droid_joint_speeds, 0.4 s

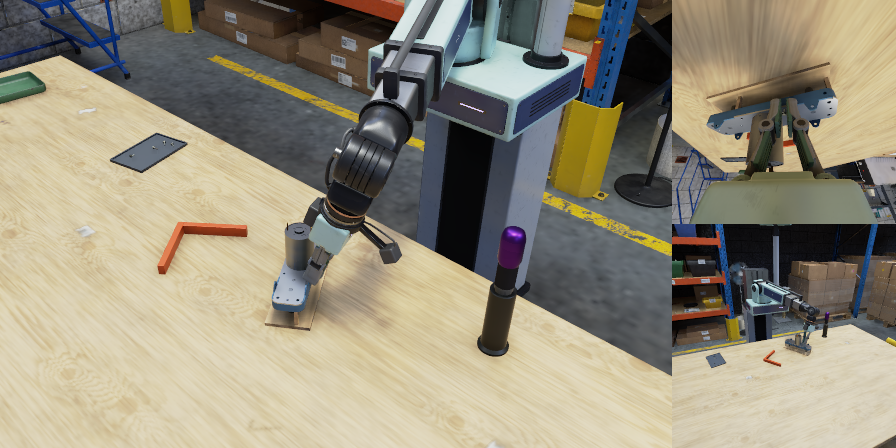R joints -23 81 51 52 -20 -82 98, 588 148 65, 13 -32 -94, 95 32 2, 6. Torso joints 640. Base. Camera 1169 743 753, -59 -56 -58, -69 73 0

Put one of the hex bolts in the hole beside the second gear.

[0.01, 0.01, 0.003, 0.003, 0.00, -0.01, -0.01, 1.00, 0.000, 0.000, 0.000, 0.000]
